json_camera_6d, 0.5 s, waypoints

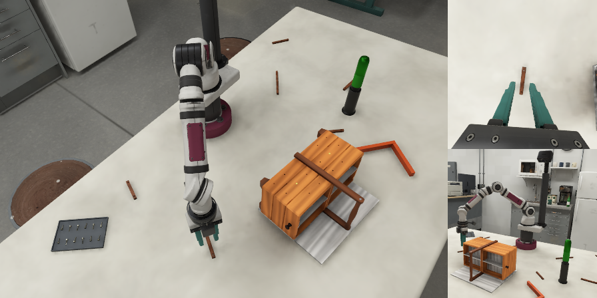R -42 242 936, 5 63 77, 94 -29 17, 30. Camera 921, -6 -63 -78
{"arm": {"position": [-0.042, 0.242, 0.936], "rotation": [-0.329, -0.720, 0.611, 0.943, -0.287, 0.169], "gripper": 0.030}}

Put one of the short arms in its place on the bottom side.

{"arm": {"position": [-0.039, 0.262, 0.960], "rotation": [-0.315, -0.725, 0.613, 0.947, -0.277, 0.160], "gripper": 0.022}}
